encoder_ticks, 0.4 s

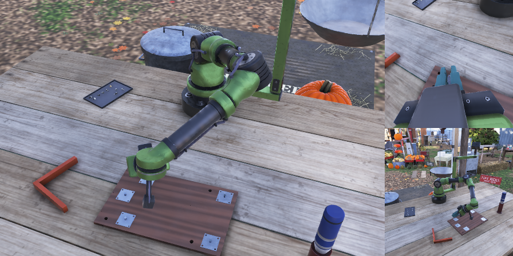R joints -44 72 -66 84 -10 110 83, 367 -42 812, -59 -43 -69, -59 81 0, 13. Camera 966 331 1502, -72 -29 -64, -36 93 -1
1550,2868,1293,3005,1936,3303,2998,13

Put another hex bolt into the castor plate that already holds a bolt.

1585,2832,1227,3211,2060,3193,3001,13
